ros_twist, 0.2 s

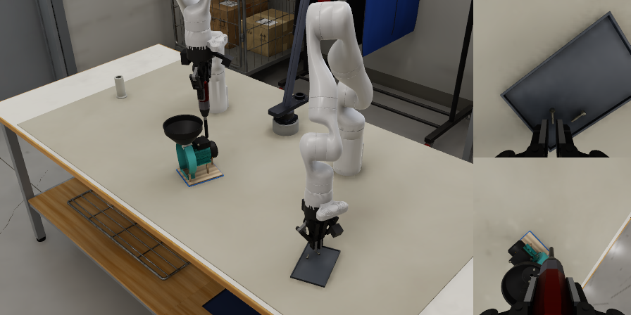R 459 79 365, 0 1 -100, 87 50 1, 30. L 459 518 42, 0 0 -100, 96 -28 0, 8. Camera 1416 1238 1095, -57 -61 -54, -71 70 -4

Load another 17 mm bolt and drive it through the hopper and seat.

right_twist: {linear: {x: 0.000, y: 0.000, z: 0.000}, angular: {x: 0.00, y: 0.00, z: 0.00}}
right_gripper: {position: 0.019}
left_twist: {linear: {x: 0.003, y: 0.000, z: -0.037}, angular: {x: -0.01, y: 0.01, z: 0.13}}
left_gripper: {position: 0.009}
